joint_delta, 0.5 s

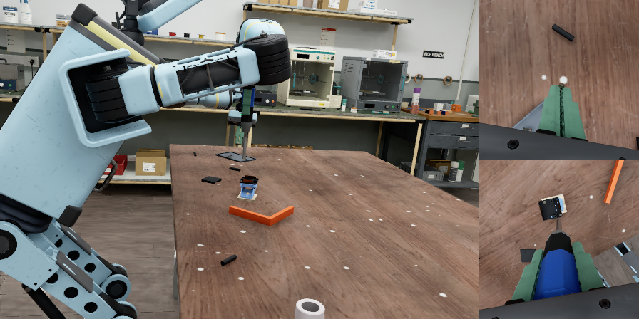R joints 138 16 -84 94 -73 100 -69, 465 -25 270, 0 0 -100, -50 -87 0, 33. L joints 104 40 -60 46 -88 107 -108, 598 382 89, -23 -39 -89, -90 43 4, 2. Torso joints 350. Base. Camera 6 -1199 422, 35 91 -23, 94 -34 7

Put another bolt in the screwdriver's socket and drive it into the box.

R495401489328472507423469 L435446570549655523609498
